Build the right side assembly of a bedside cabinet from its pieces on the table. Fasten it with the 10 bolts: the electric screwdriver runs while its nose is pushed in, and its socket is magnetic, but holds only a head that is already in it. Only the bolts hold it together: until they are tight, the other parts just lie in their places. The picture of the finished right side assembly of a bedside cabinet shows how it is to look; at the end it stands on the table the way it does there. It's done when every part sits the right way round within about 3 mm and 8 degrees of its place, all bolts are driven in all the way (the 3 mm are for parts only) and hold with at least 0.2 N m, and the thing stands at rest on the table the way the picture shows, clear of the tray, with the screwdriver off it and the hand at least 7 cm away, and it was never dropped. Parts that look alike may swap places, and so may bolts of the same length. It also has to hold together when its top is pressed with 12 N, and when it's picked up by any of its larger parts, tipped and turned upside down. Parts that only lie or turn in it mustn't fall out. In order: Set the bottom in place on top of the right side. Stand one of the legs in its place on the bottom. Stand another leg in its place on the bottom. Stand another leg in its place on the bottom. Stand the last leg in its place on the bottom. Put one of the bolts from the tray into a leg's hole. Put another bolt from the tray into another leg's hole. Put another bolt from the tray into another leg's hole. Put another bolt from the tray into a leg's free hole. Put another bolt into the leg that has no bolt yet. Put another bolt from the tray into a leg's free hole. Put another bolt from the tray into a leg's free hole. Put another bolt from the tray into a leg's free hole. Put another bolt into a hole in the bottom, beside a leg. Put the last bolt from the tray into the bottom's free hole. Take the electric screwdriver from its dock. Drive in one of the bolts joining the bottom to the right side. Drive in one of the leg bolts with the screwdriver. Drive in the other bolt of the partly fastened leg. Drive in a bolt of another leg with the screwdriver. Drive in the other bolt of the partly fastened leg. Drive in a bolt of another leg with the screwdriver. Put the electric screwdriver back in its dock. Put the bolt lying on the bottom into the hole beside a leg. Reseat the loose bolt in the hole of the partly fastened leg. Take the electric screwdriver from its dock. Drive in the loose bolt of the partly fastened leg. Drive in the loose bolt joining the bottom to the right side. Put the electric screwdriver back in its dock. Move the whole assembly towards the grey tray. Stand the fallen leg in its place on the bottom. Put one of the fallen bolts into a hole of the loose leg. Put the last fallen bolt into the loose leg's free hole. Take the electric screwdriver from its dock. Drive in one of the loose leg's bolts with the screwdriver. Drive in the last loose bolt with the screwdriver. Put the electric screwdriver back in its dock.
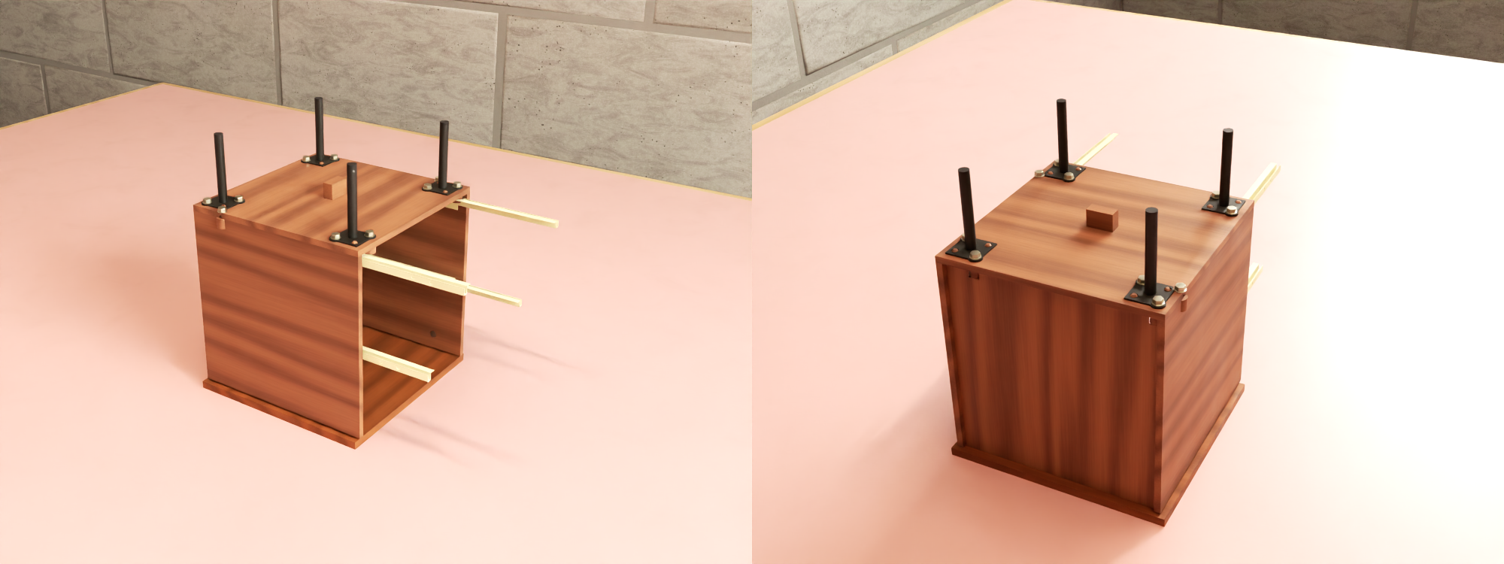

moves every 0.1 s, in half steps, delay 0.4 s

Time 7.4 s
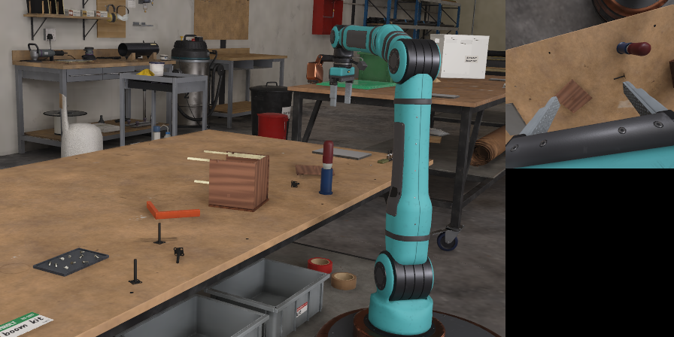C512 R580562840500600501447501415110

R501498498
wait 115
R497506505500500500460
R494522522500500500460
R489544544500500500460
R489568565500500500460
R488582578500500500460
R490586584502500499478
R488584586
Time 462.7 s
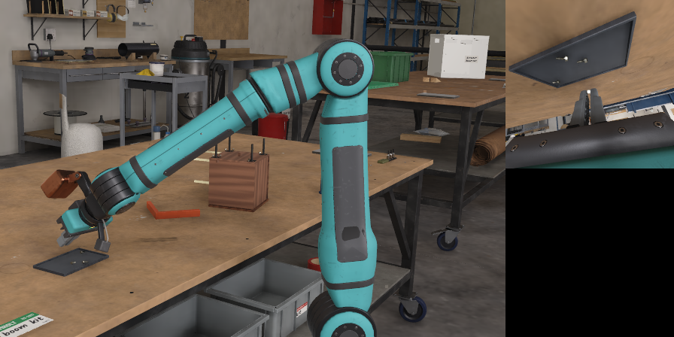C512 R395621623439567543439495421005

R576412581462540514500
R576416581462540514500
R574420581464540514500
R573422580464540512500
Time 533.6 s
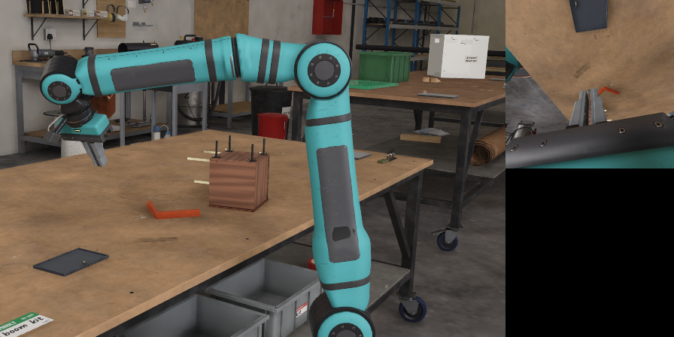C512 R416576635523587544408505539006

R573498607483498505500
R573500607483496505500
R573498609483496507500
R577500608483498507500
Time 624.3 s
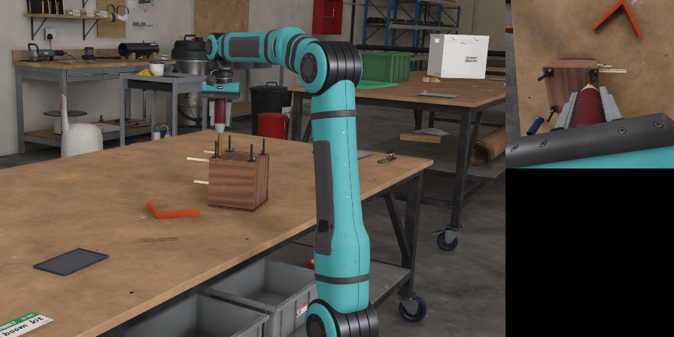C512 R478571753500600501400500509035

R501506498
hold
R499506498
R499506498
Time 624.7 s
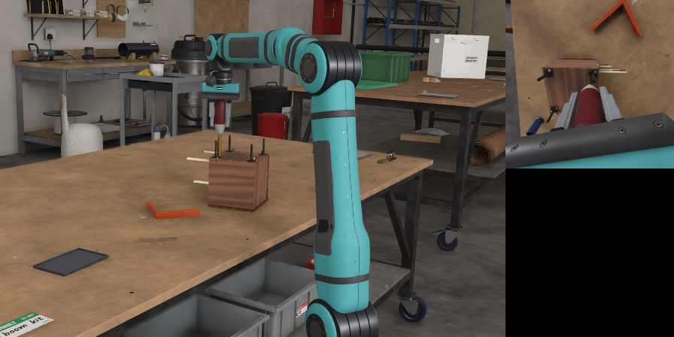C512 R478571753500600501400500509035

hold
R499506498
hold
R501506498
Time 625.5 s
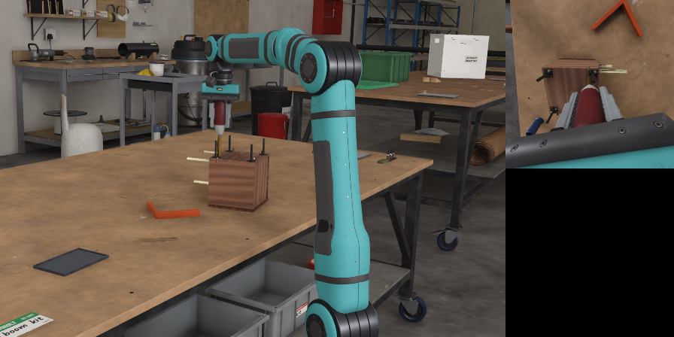C512 R478572753500600501400500508035

hold
hold
R501508498
R501510498
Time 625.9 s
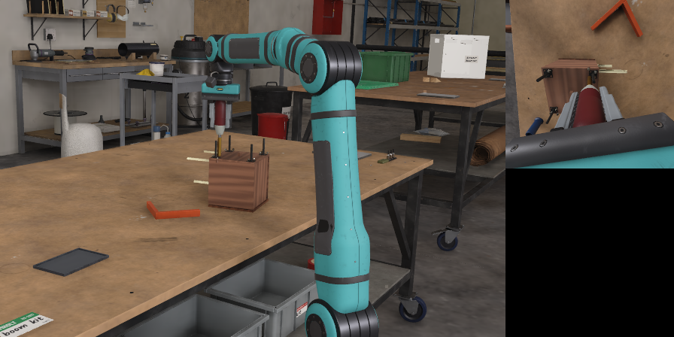C512 R478572753500600501400500508035

R501512498
R502514499
R500516500
R500518500
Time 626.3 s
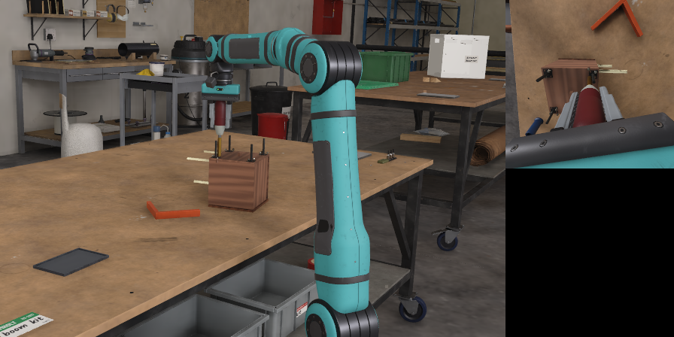C512 R478572753500600501400500508035

R500520500
R500520500
hold
hold
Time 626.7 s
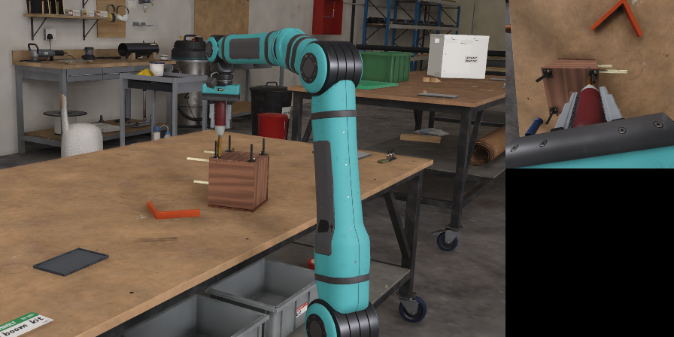C512 R478572753500600501400500508035

hold
hold
hold
hold
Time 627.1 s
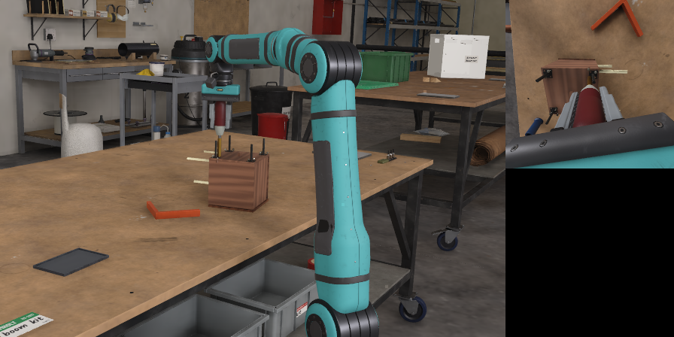C512 R478572753500600501400500508035

hold
R500518500
hold
hold
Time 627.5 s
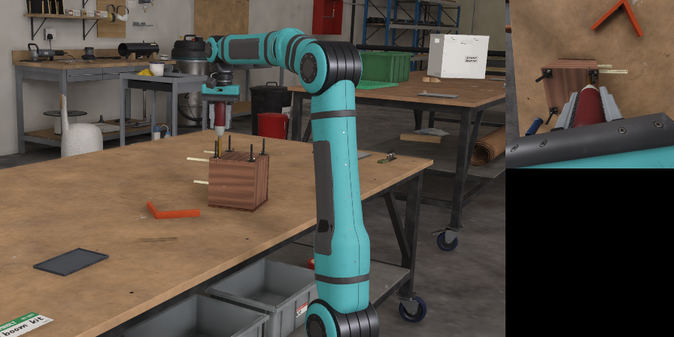C512 R478573753500600501400500508035

hold
hold
hold
hold
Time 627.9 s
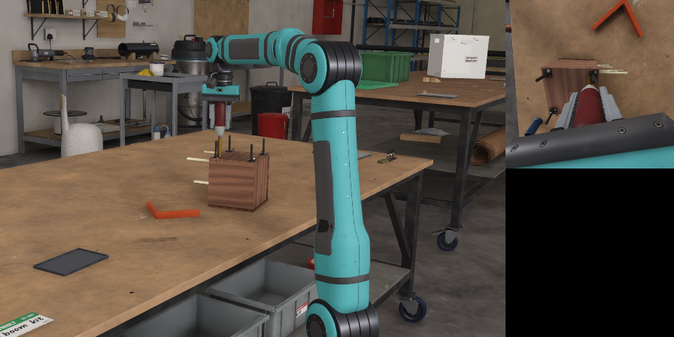C512 R478573753500600501400500508035

hold
hold
hold
hold
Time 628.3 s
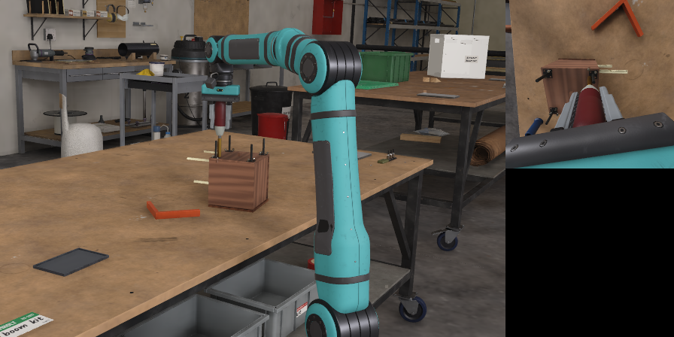C512 R478573753500600501400500508035

hold
hold
hold
hold
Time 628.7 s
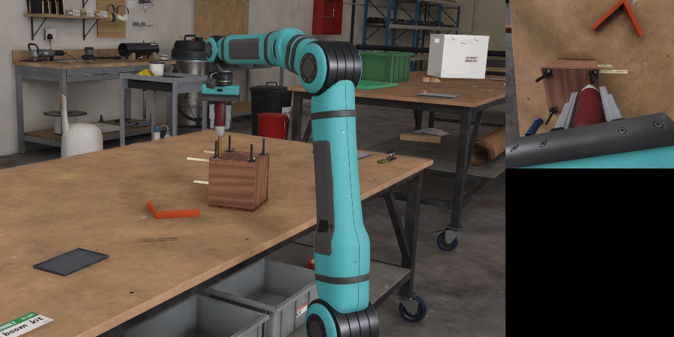C512 R478573753500600501400500508035

R500516500
R502506499
R504496499
R505492496505502503500
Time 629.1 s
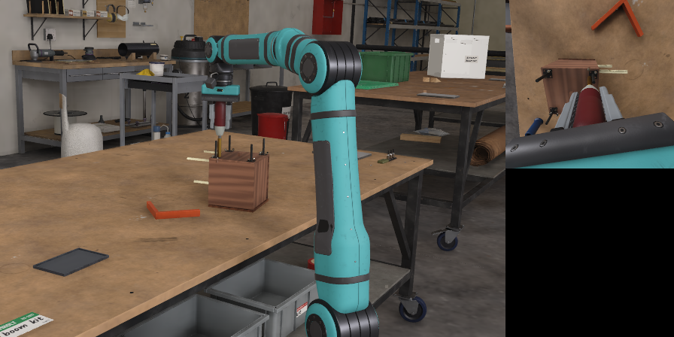C512 R478573753500600501400500508035

R506492492509502504500
R508496485514500507500
R510498483519500507500
R511498480521500509500
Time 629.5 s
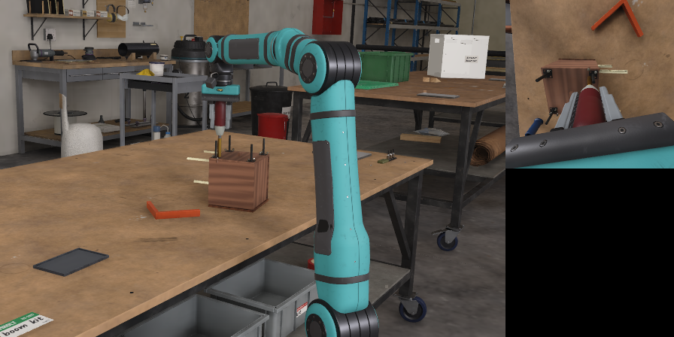C512 R478572753500600500400500508035

R511500478523500510500
R511500478523500510500
R511500478523500510500
R511500478521500509500
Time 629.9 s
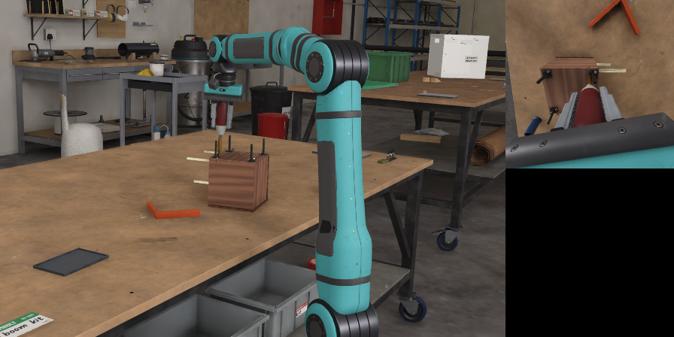C512 R479572751495600509401495508035

R511500478519500509500
R509502481519500507500
R507502481517500508500
R507498486514500505500
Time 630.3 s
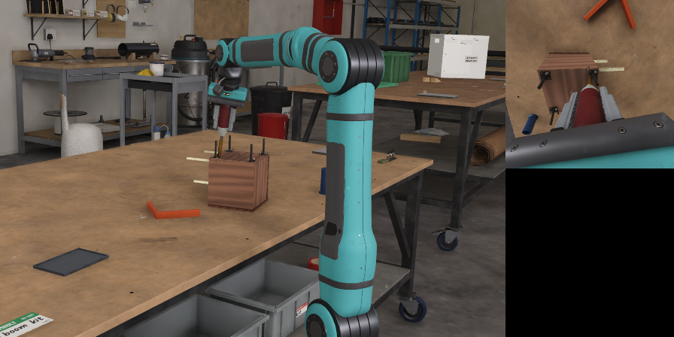C512 R481572748489597523401487507035

R505494488509500504500
R502490491
R500486494
R501486496
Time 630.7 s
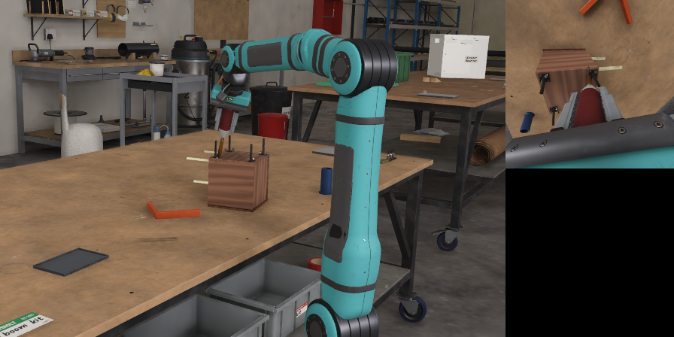C512 R482573745483592535402480505035

hold
R501494498
hold
hold
